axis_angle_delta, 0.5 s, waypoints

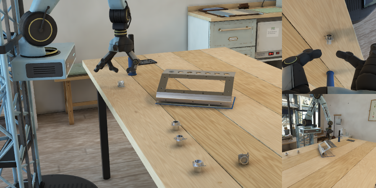R 387 280 67, 0 -1 -100, -94 34 0, 41, tips 0 -34 157, 30 124 157, 0 31 160, -30 124 157. Camera 408 -1680 579, 3 95 -31, 100 -4 -3

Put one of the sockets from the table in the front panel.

position: -0.5 -1.0 -2.0; rotation: 0.75 0.60 0.26 3.5; gripper: 3.5; thumb: 0.0 0.4 0.0; index: 0.0 -0.2 0.2; middle: 0.0 -0.2 0.0; ring: 0.0 -0.2 0.2
